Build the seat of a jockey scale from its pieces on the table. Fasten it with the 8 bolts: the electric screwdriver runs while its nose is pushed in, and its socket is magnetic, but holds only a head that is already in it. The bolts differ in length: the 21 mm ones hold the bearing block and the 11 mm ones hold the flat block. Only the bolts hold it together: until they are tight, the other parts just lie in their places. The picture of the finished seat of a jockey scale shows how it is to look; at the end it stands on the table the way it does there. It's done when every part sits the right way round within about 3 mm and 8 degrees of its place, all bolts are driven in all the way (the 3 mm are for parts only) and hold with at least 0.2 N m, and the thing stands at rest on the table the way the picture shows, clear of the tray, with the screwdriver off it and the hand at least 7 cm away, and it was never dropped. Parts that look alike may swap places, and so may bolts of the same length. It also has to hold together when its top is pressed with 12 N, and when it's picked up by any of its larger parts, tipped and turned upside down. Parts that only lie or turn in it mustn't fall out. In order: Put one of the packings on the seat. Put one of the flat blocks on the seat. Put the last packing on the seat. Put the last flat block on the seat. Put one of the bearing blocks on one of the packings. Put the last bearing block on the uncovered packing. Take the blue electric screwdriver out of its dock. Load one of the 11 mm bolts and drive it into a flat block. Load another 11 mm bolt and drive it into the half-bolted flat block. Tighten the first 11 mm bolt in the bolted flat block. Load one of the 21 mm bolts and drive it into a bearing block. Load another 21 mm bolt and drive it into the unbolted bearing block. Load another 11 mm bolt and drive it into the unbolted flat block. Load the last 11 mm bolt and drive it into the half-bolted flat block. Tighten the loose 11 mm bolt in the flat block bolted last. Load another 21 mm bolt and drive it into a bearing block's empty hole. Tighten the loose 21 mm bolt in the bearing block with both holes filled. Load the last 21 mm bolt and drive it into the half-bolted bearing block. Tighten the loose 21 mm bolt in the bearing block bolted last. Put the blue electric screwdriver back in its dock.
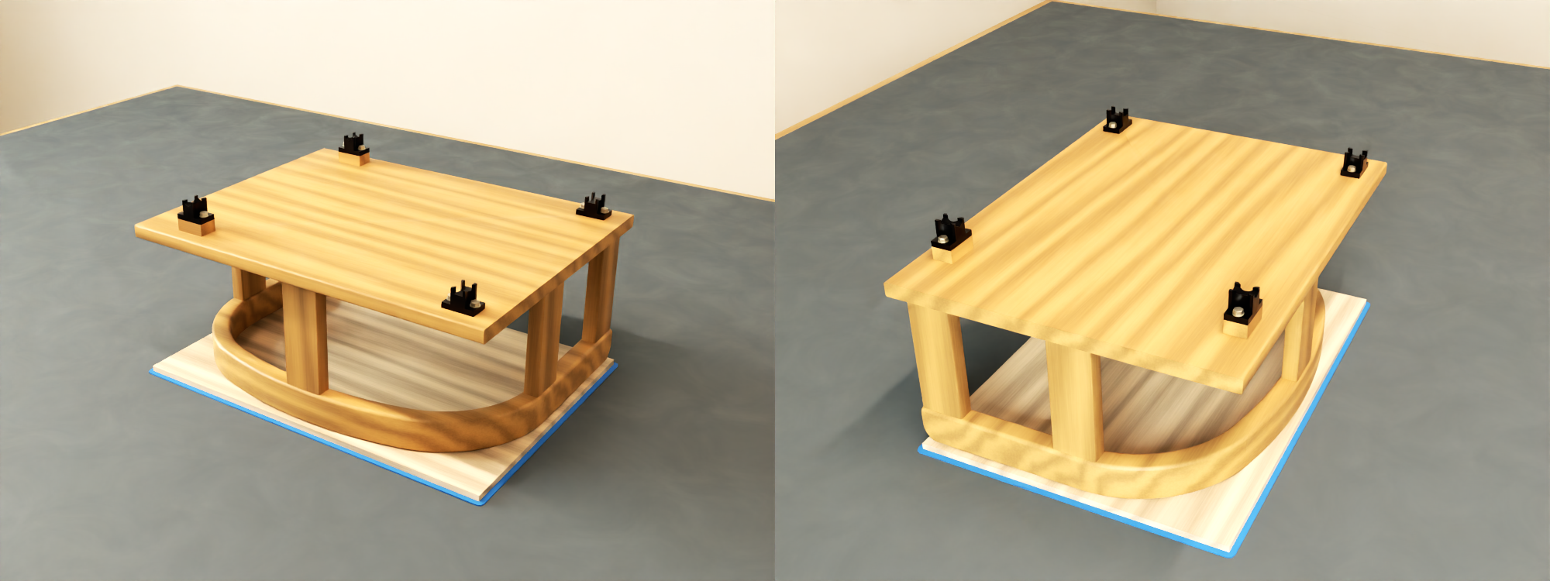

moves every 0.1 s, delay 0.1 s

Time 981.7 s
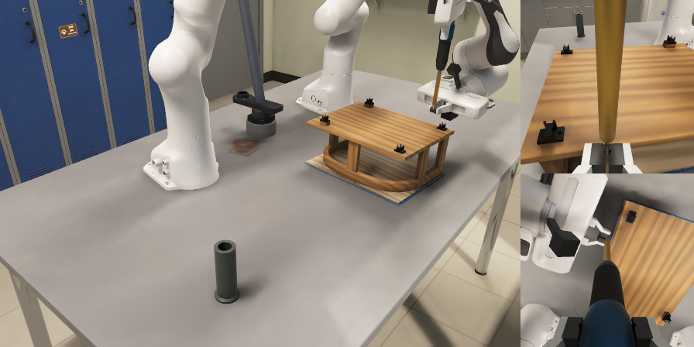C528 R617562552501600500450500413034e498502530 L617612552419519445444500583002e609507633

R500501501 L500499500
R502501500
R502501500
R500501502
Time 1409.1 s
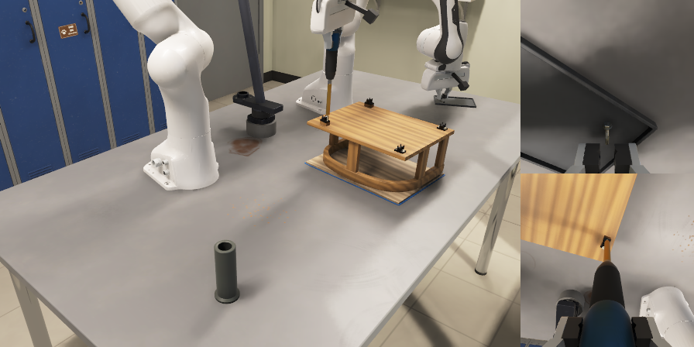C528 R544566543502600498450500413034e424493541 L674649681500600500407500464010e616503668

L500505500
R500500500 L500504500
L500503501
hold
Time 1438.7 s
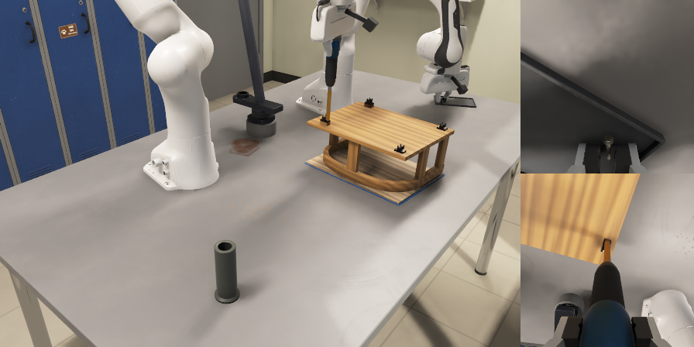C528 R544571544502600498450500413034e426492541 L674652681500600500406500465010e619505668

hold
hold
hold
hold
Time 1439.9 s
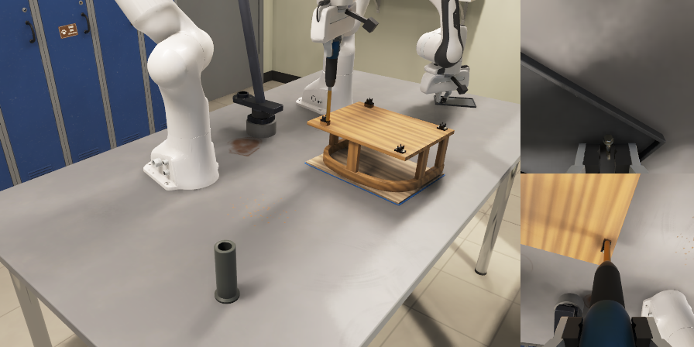C528 R544571544502600498451499413034e426492541 L674652681500600500406500465010e619505668

hold
hold
hold
R499502500
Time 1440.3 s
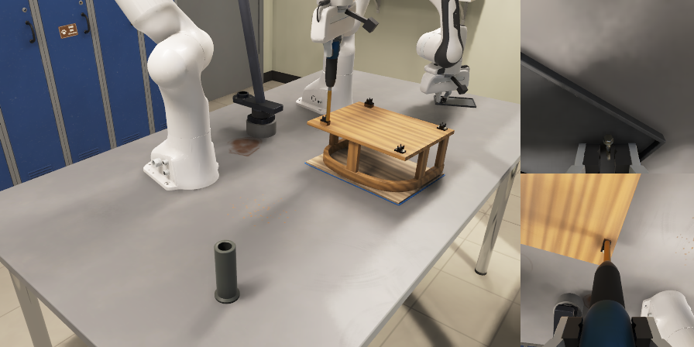C528 R544571544502600498451499413034e426492541 L674652681500600500406500465010e619505668

R500500500
R500499499
hold
hold
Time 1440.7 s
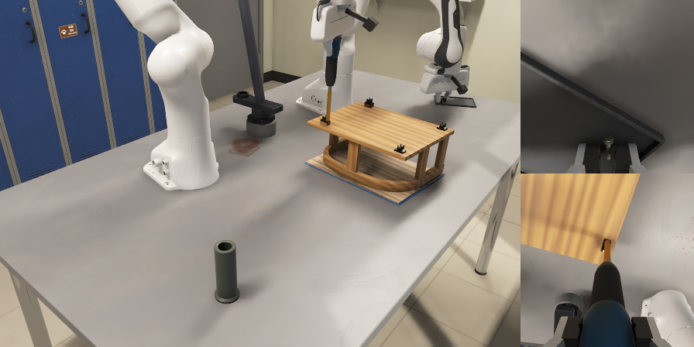C528 R544570543502600498451500413034e426492541 L674652681500600500406500465010e619505668

hold
hold
hold
hold
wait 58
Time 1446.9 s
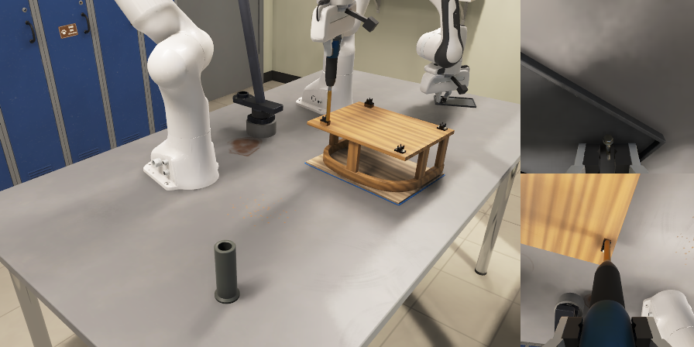C528 R544570543502600499450500413034e425492541 L674652681500600500406500465010e619505668

hold
hold
hold
hold
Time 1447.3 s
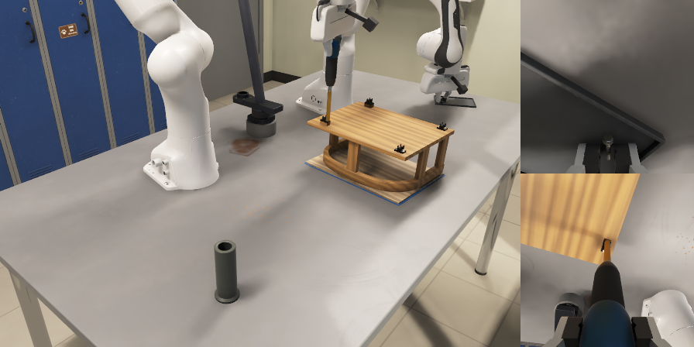C528 R544570543502600499450500413034e425492541 L674652681500600500406500465010e619505668

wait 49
R500500500
R500499500
R500496500
R501490499
R500485500
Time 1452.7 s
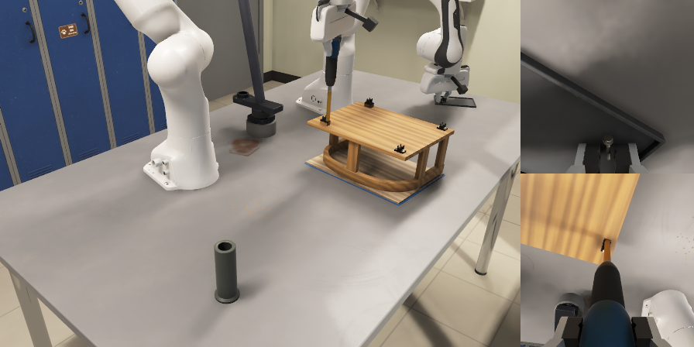C528 R544570543503600499450500413034e425492541 L674652681500600500406500465010e619505668

R498485503
R495489506
R493494509
R492499510
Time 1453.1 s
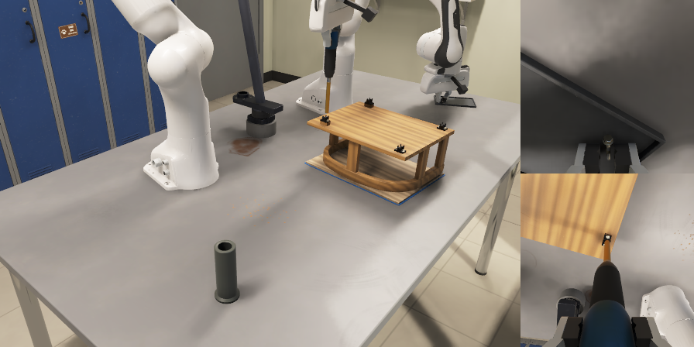C528 R543565545503600498450500413034e423493542 L674652681500600500406500465010e619505668

R494504507
R497507503
R499507500
R500504500
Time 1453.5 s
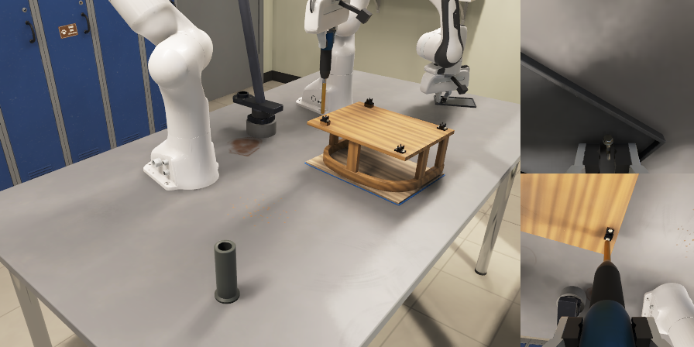C528 R540567547502600498450500413034e421494542 L674652681500600500406500465010e619505668

hold
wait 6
R500499499
R501500499
R501500499
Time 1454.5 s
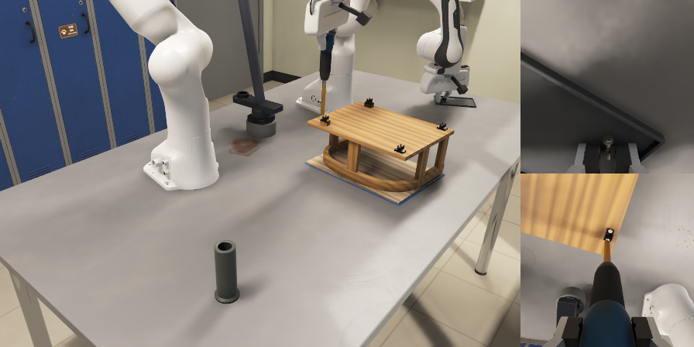C528 R540568547502600498450500413034e421494542 L674652681500600500406500465010e619505668

R501501499
R501501499
hold
R500501500
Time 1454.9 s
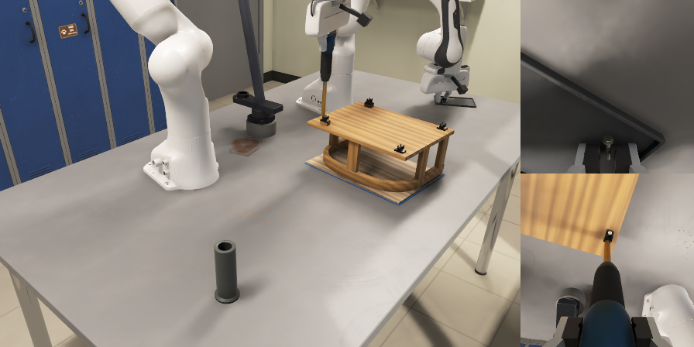C528 R541568547502600498450500413034e422494542 L674652681500600500406500465010e619505668

R500501500
R500501500
hold
hold
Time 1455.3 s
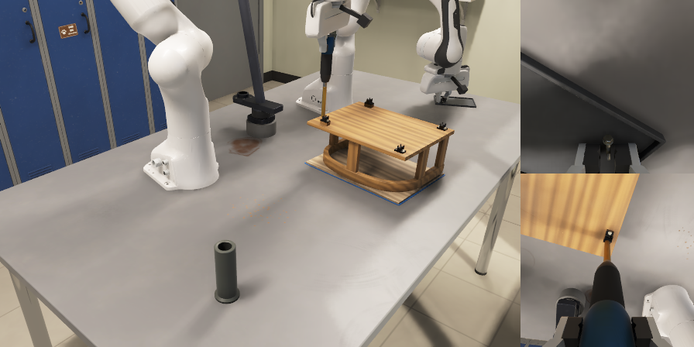C528 R541569547502600498450500413034e422494542 L674652681500600500406500465010e619505668

hold
hold
hold
hold
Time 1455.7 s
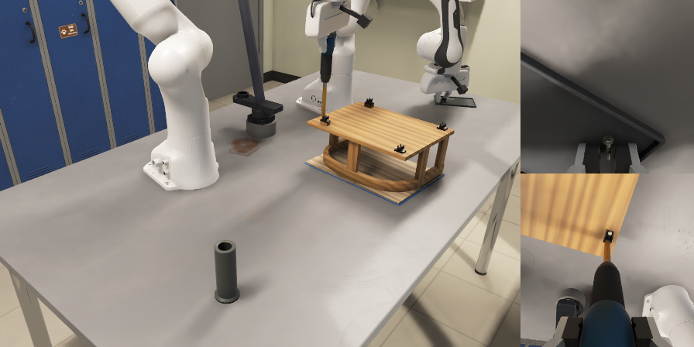C528 R541569546502600498450500413034e422494542 L674652681500600500406500465010e619505668

hold
R500500500
hold
hold
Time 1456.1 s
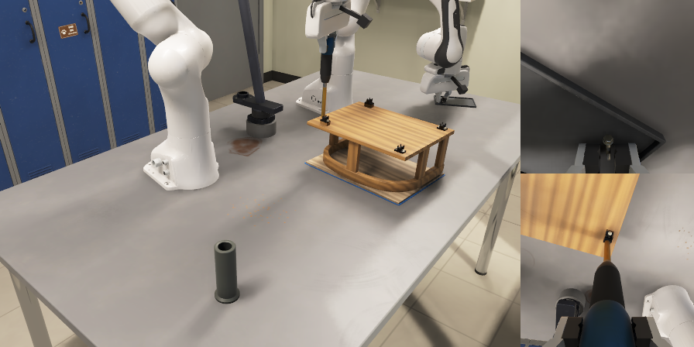C528 R541569547502600498450500413034e422494542 L674652681500600500406500465010e619505668

hold
hold
hold
hold
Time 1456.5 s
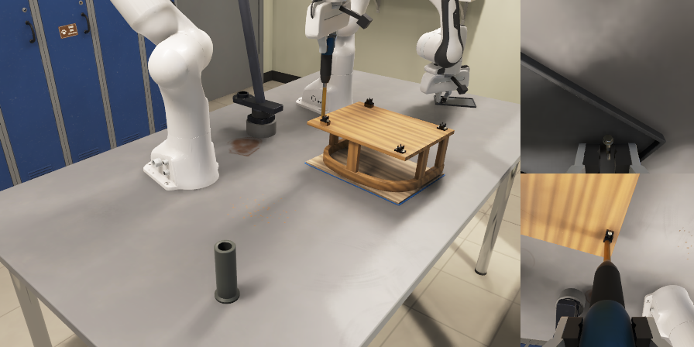C528 R541569547502600498450500413034e422494542 L674652681500600500406500465010e619505668

hold
hold
hold
hold
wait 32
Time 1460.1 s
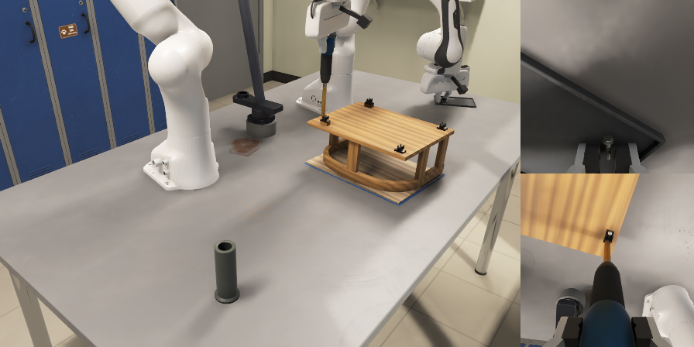C528 R541569547502600498450500413034e422494542 L674652681500600500406500465010e619505668

hold
hold
hold
hold
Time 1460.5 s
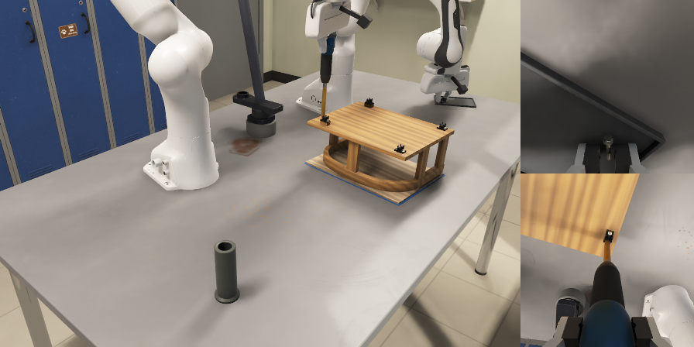C528 R541569547502600498450500413034e422494542 L674652681500600500406500465010e619505668

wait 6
R500500500
R500502500
R500504500
R500505500
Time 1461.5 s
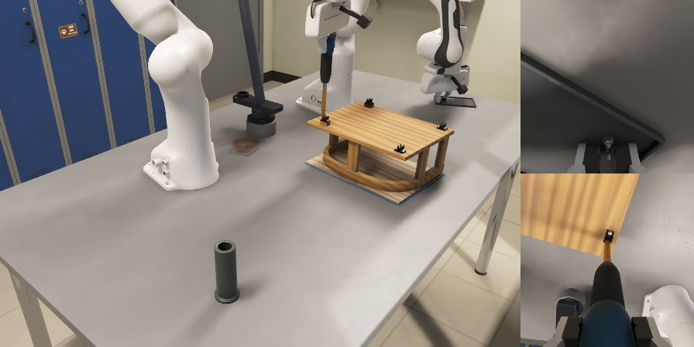C528 R541569547502600498450500413034e422494542 L674652681500600500406500465010e619505668

hold
R500504500
hold
R500504500
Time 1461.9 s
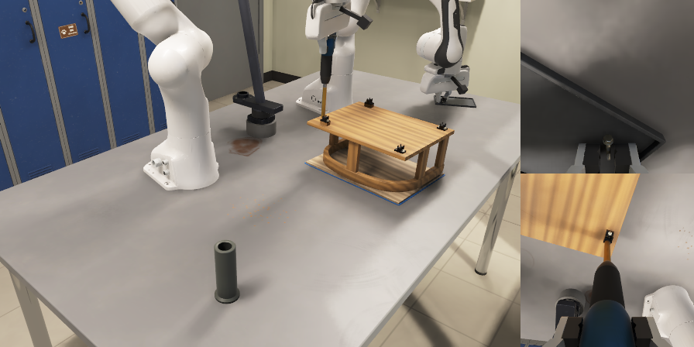C528 R541570547502600498450500413034e422493542 L674652681500600500406500465010e619505668

hold
R500504500
hold
R500505500
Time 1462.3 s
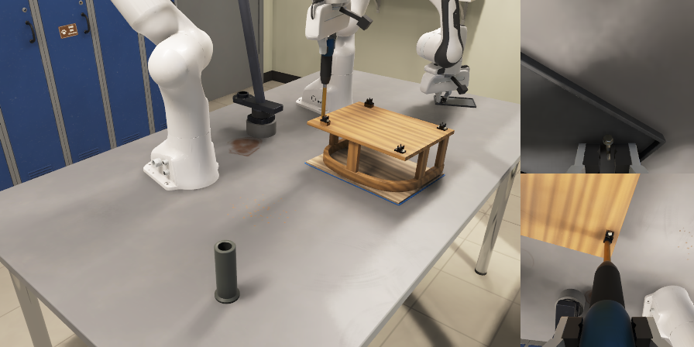C528 R541570547502600498450499413034e423493542 L674652681500600500406500465010e619505668

hold
hold
hold
R499505500
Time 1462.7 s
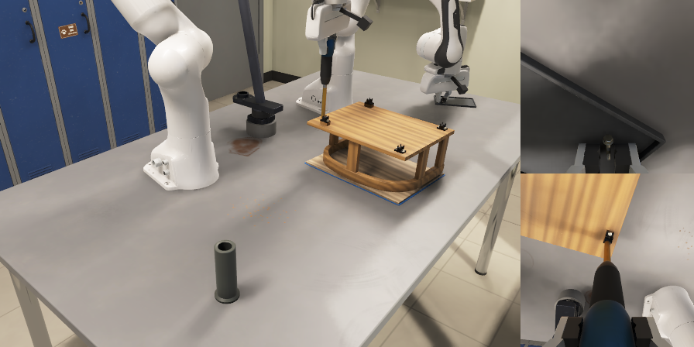C528 R541570547502600498450499413034e423493542 L674652681500600500406500465010e619505668

hold
hold
hold
hold
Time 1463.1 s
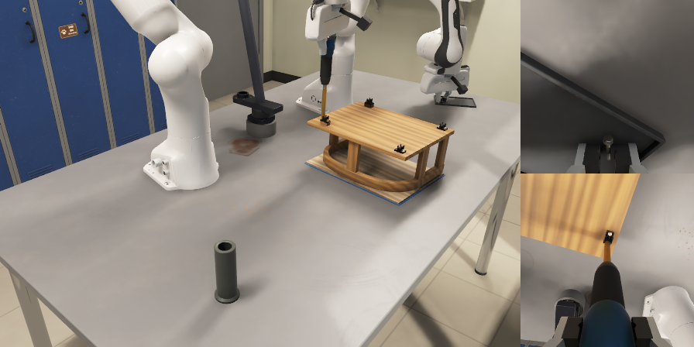C528 R541570547502600498450500413034e423493542 L674652681500600500406500465010e619505668

R500504500
hold
hold
hold
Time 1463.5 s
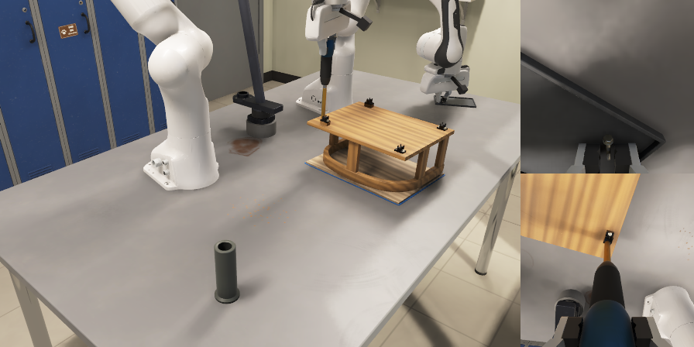C528 R541571547502600498450499413034e423493542 L674652681500600500406500465010e619505668

hold
hold
hold
hold
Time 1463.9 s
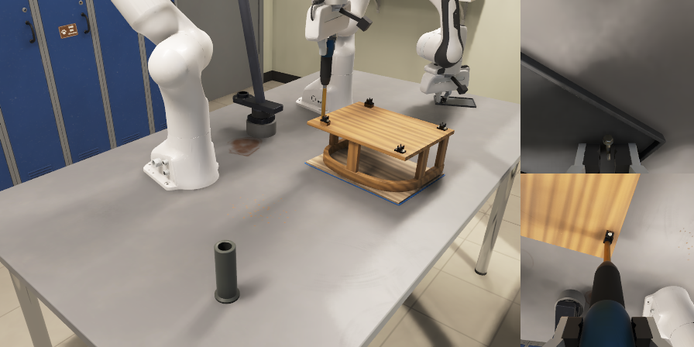C528 R541571547502600498450500413034e423493542 L674652681500600500406500465010e619505668

hold
hold
hold
hold
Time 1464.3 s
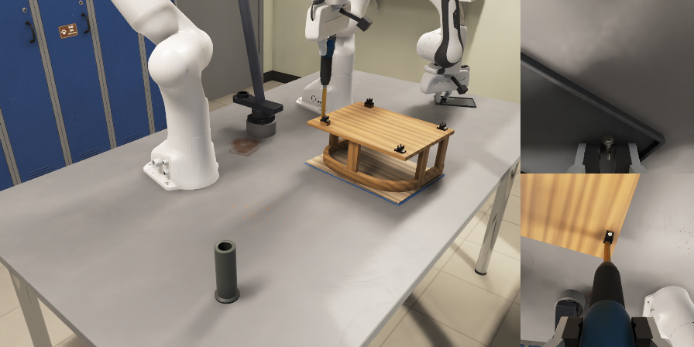C528 R541571547502600498450499413034e423493542 L674652681500600500406500465010e619505668

hold
hold
hold
hold
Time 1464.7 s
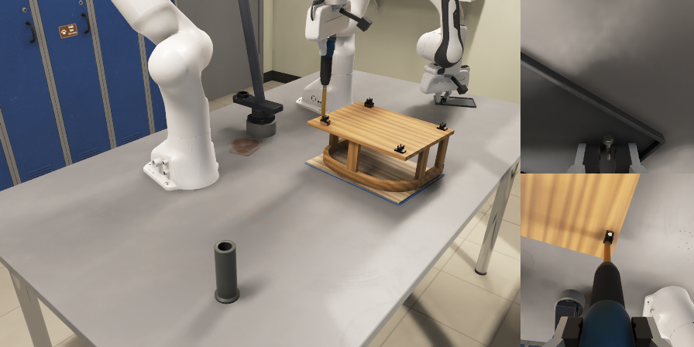C528 R541571547502600498450499413034e423493542 L674652681500600500406500465010e619505668

hold
hold
hold
hold
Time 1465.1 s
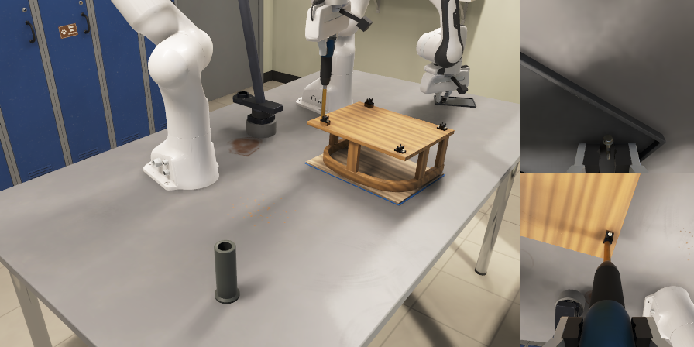C528 R541571547502600498450500413034e423493542 L674652681500600500406500465010e619505668

hold
hold
hold
hold
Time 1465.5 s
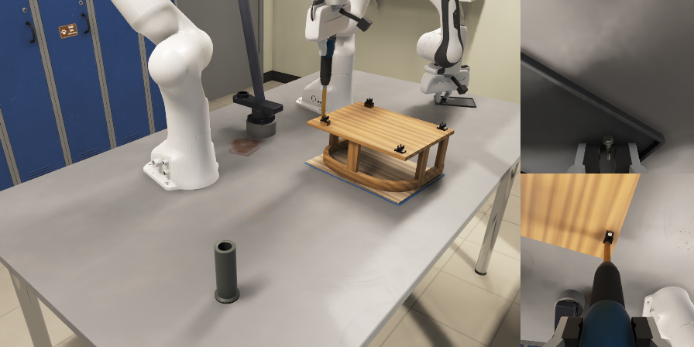C528 R541571547502600498451499413034e423493542 L674652681500600500406500465010e619505668

hold
R499500501
R499499501
hold
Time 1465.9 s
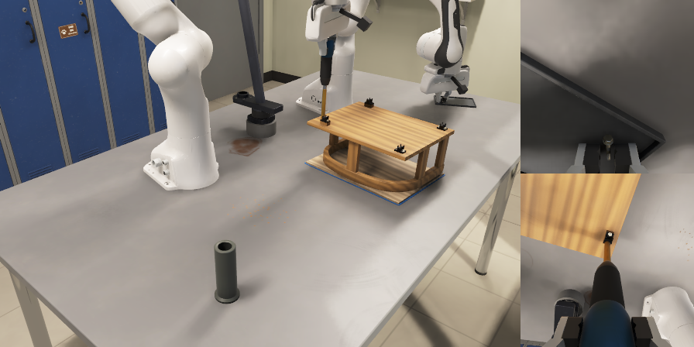C528 R541571547502600498451500413034e422493542 L674652681500600500406500465010e619505668

hold
hold
hold
hold
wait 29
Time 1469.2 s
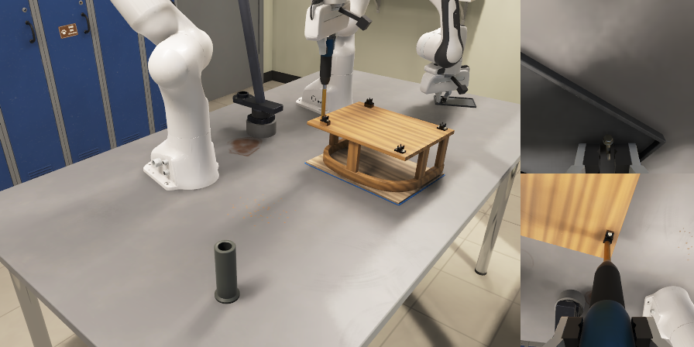C528 R541570547503600498450499413034e422494542 L674652681500600500406500465010e619505668

hold
hold
hold
hold
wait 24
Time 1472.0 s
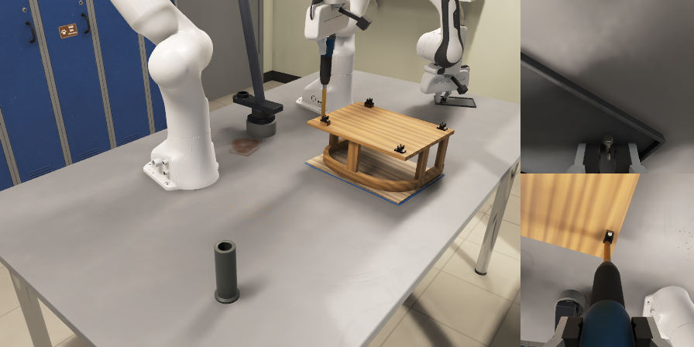C528 R541570547503600498450499413034e422494542 L674652681500600500406500465010e619505668

hold
hold
hold
hold
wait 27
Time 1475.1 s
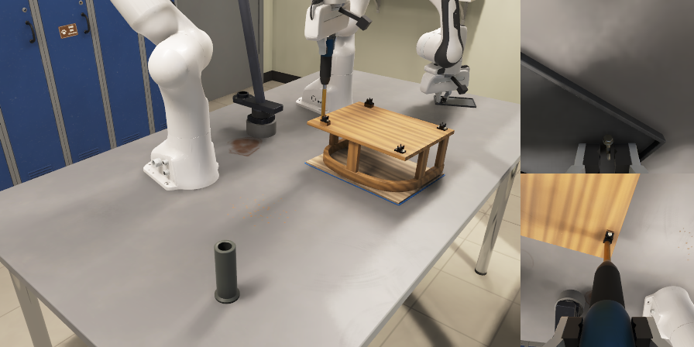C528 R541570547503600498450499413034e422494542 L674652681500600500406500465010e619505668

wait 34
R500500500
L500501500
R500498500
R499495501
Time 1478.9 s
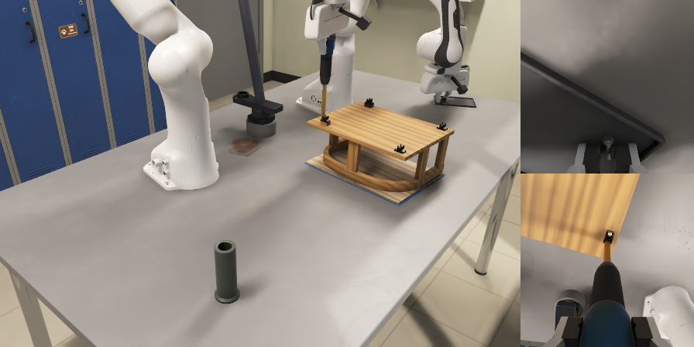C528 R541570547503600498450500413034e422494542 L674652681500600500406500465010e619505668

R501491501 L500500500
R504486502
R511486502
R520486503
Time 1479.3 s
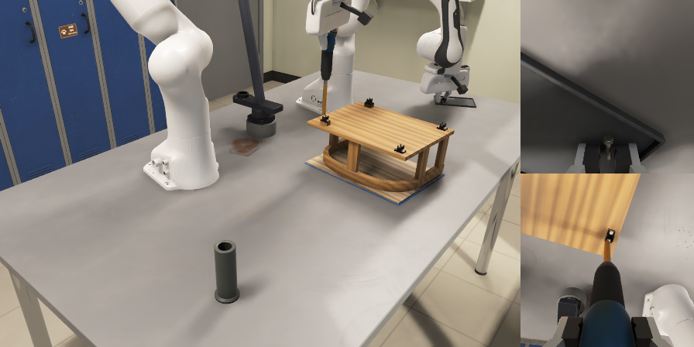C528 R542567547502600498450500413034e422494542 L674652681500600500406500465010e619505668

R530488504
R539490505
R545493505
R547495505
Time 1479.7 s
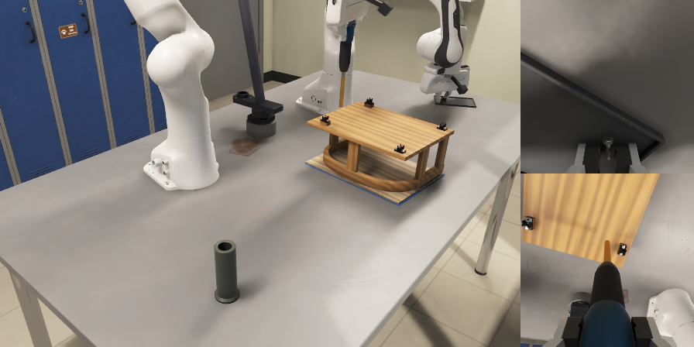C528 R555562549502600498450499413034e434490541 L674652681500600500406500465010e619505668

R547497505
R548497504
R549496503
R548496503
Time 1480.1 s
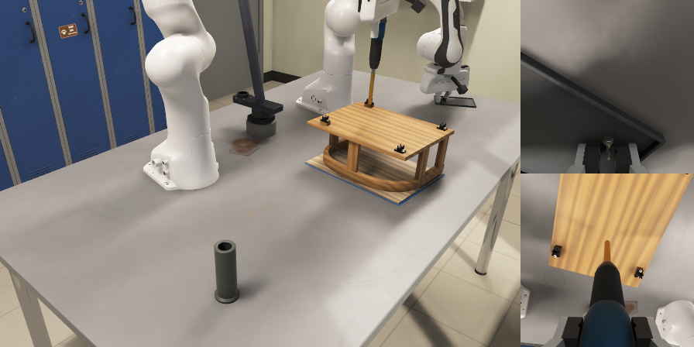C528 R576561551502600498450499413034e455488537 L674652681500600500406500465010e619505668

R548496503
R548496503
R548496503
R548496503
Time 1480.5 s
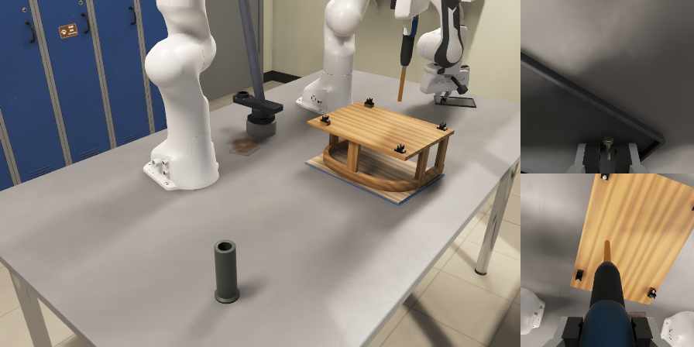C528 R596559552502600498450499413034e475491533 L674652681500600500406500465010e619505668

R544497502
R538497502
R530497501
R520498501
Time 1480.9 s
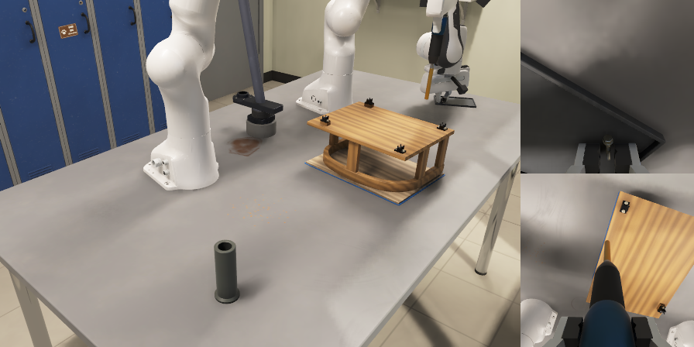C528 R613558552502600498450500413034e493499529 L674652681500600500406500465010e619505668

R510499501
hold
hold
hold
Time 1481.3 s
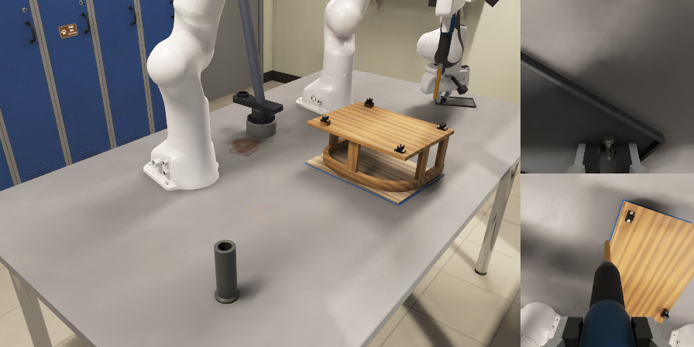C528 R617558552502600498450500413034e498502529 L674652681500600500406500465010e619505668

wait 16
L499499500
hold
hold
R501499500
hold
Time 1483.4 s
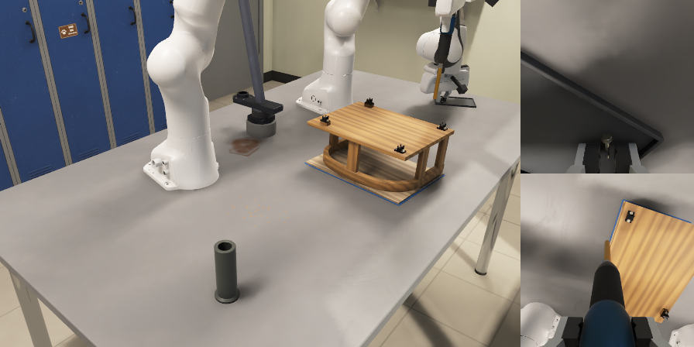C528 R617558552503600498450500413034e498502529 L674651681500600500406500465010e619505668

hold
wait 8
L500500500500500500490
hold
hold
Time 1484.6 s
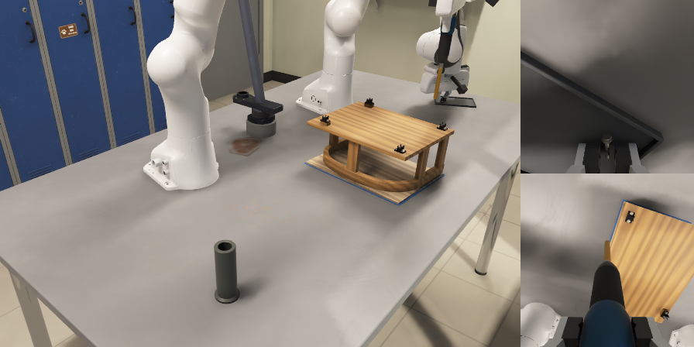C528 R617558552503600498450500413034e498502529 L674651681500600500406500465004e619505668

hold
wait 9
L500499500
L500495500
L499491498
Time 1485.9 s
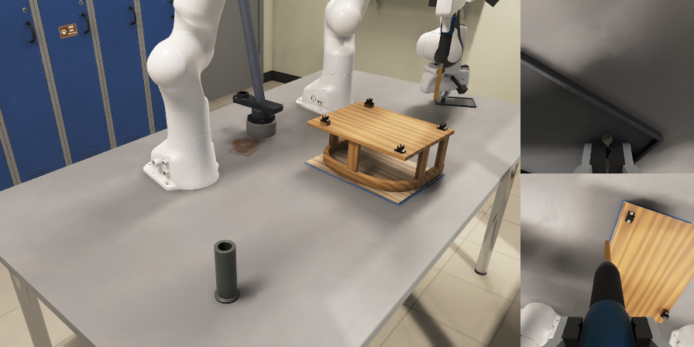C528 R617558552503600498450500413034e498502529 L674651681500600500406500465002e619505668

L497486493499502502500
L493484485497505504500
L490482474495508507500
L485484464493510509500
